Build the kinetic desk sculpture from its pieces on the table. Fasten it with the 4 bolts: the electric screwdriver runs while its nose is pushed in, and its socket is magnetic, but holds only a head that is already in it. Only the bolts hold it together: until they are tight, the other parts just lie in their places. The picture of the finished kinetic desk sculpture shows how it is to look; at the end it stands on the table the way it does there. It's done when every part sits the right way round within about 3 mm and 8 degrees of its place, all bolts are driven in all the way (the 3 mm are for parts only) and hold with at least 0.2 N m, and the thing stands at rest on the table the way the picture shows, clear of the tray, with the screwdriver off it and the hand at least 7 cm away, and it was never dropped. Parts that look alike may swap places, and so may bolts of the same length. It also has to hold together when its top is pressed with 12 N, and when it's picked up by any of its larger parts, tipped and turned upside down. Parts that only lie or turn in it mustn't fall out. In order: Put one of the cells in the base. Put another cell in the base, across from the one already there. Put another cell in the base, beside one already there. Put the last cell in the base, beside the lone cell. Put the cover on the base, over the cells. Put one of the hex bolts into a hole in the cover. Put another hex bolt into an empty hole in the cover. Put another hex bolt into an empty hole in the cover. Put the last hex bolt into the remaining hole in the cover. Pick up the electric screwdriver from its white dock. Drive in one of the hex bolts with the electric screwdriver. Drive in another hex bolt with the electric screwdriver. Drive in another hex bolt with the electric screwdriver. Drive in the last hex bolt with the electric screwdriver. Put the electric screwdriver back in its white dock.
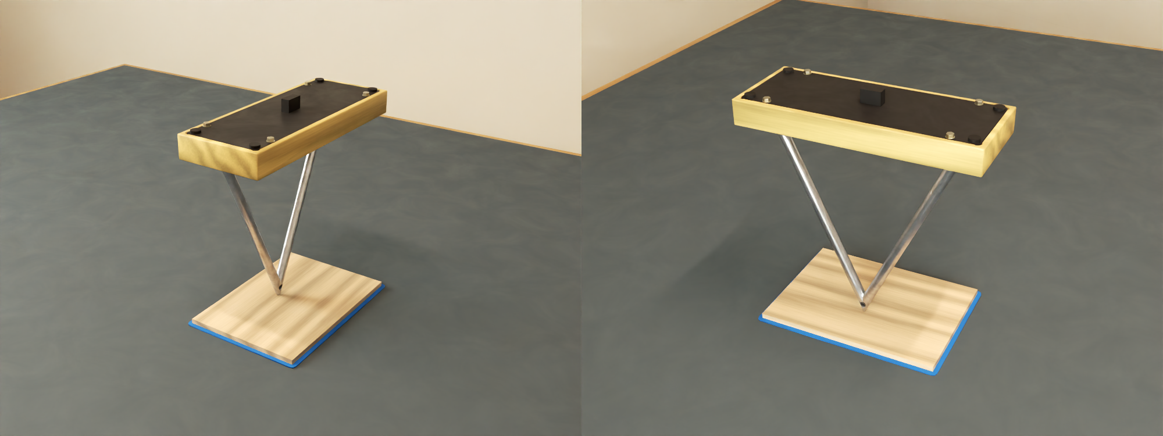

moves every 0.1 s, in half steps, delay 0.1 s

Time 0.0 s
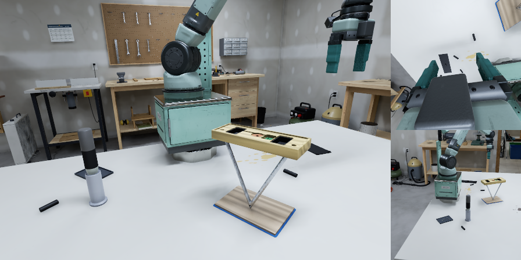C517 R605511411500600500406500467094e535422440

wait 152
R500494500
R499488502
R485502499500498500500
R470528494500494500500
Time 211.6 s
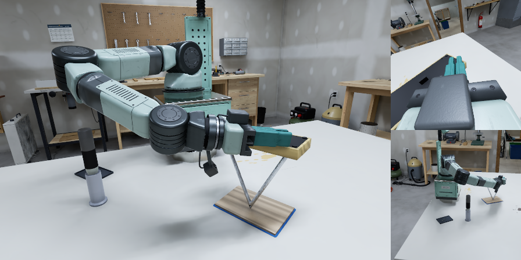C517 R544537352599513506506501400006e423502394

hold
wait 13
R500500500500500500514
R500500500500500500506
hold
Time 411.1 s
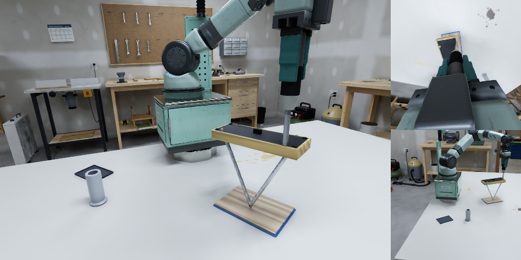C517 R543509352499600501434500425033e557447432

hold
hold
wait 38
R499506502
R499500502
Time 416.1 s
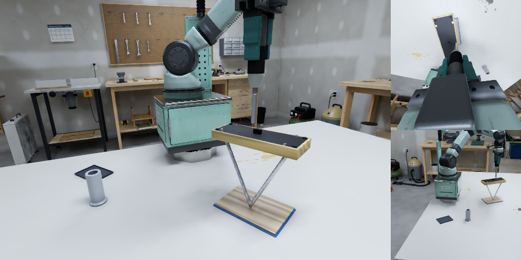C517 R526500367500600500433500425033e552435444

R445506553
R455510542
R470510526
R487508513
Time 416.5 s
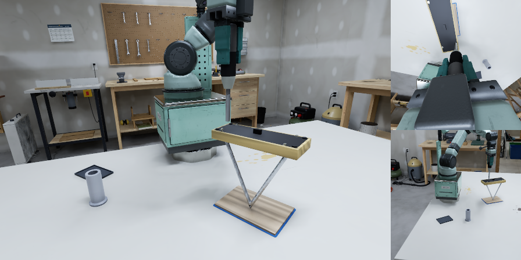C517 R516502377500600501433500425033e550432450

R499506504
hold
R501500498498500499500
hold
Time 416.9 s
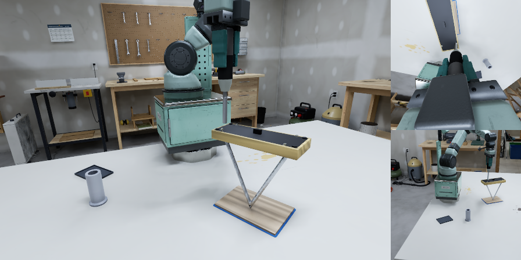C517 R516503377499600500433500425033e551432450

R500498500
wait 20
R497502501
R495506503
R494506504
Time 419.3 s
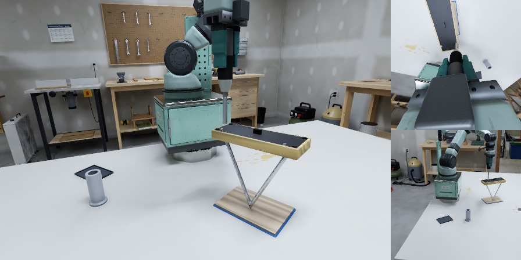C517 R515504377500600500433500425033e550432450

R495506503
R495508503
R495508503
R497506501
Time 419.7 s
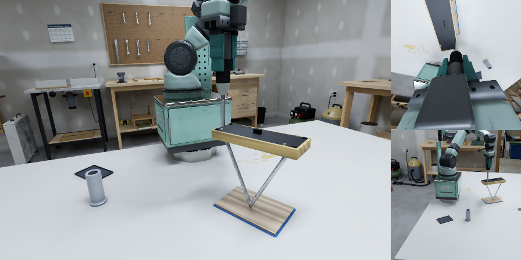C517 R514506378500600500433500425033e551433450

R500504500
hold
R499500502
R499502502
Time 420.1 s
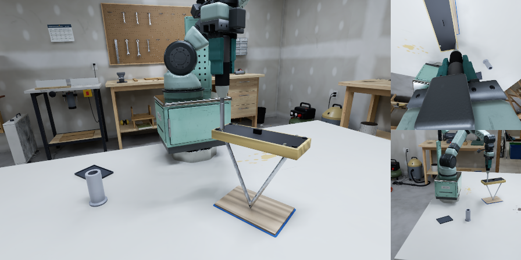C517 R514507378499600500433499425033e551433450

R500502500
R500504500
R500506500
R500508500
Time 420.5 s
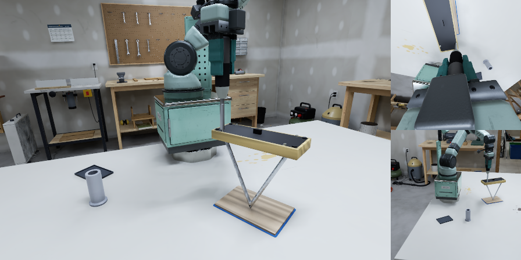C517 R514508378500600500433499425033e551433449

R500508500
R499510502
hold
R500508500
